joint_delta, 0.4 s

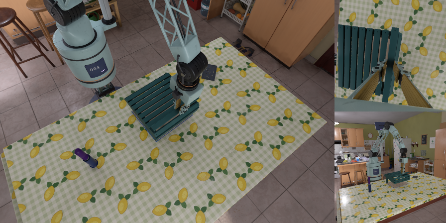R joints -18 43 107 3 36 101, 708 225 224, -11 0 -99, 99 6 -11, 25. Torso joints 232. Base. Camera 1074 -115 1050, -40 29 -87, 58 82 0

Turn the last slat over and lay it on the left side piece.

R500512502497495502475 B500500500
